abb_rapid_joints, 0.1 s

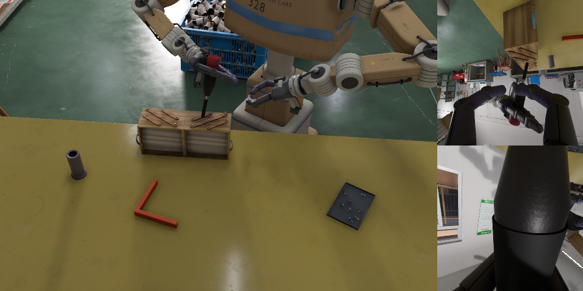R joints 56 34 -84 108 16 -2 -48, 451 36 1071, 44 89 13, -85 46 -26, 0, tips 0 24 142, 0 31 158. L joints 80 56 -92 119 -26 9 -18, 378 83 987, 15 -85 -50, 98 17 0, 12, tips 0 14 130, 0 -14 131. Torso joints 496. Base. Camera 1282 576 1781, -60 -39 -70, -56 83 1
T_ROB_R: MoveAbsJ [56.0,33.8,-84.3,107.7,15.6,-2.2,-47.8], vmax, fine, tool0;
T_ROB_R: g_MoveTo 0.0;
T_ROB_R: Set_thumb [0.0,24.3,142.4];
T_ROB_R: Set_index [0.0,31.0,157.6];
T_ROB_L: MoveAbsJ [79.9,55.6,-91.7,119.3,-26.3,8.8,-18.2], vmax, fine, tool0;
T_ROB_L: g_MoveTo 11.7;
T_ROB_L: Set_thumb [0.0,14.3,130.1];
T_ROB_L: Set_index [0.0,-14.0,130.7];
Set_torso [495.8];
Set_base [0.0,0.0,0.0];

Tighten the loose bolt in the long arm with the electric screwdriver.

T_ROB_R: MoveAbsJ [54.0,30.9,-82.9,113.1,16.4,-16.3,-45.0], vmax, fine, tool0;
T_ROB_R: Set_thumb [6.0,59.3,106.4];
T_ROB_R: Set_index [-6.0,-31.1,135.6];
T_ROB_L: Set_thumb [0.0,13.9,130.1];
T_ROB_L: Set_index [0.0,-13.5,130.5];
